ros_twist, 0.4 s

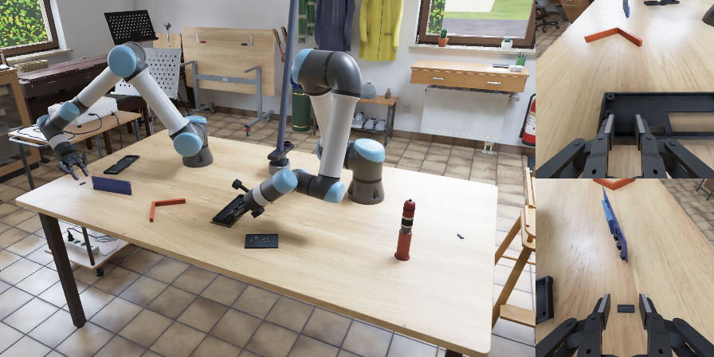R 479 -752 50, 10 68 -73, 99 -15 0, 40. L 464 35 37, 3 -77 -64, -100 -3 -1, 28. Camera 1565 768 819, -79 -42 -44, -46 89 -2

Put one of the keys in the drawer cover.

right_twist: {linear: {x: 0.000, y: 0.000, z: 0.000}, angular: {x: 0.00, y: 0.00, z: 0.00}}
right_gripper: {position: 0.040}
left_twist: {linear: {x: 0.000, y: 0.000, z: 0.000}, angular: {x: 0.00, y: 0.00, z: 0.00}}
left_gripper: {position: 0.042}
